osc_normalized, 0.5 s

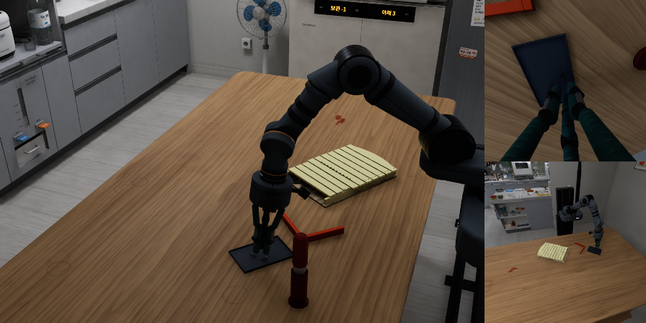R 605 178 49, 10 12 -99, -98 20 -8, 14. Base. Camera 192 1249 945, 34 -80 -49, -92 -39 -2

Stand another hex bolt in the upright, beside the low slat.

[0.030, 0.022, -0.028, 0.088, -0.089, -0.003, 0.79, 0.000, 0.000, 0.000]
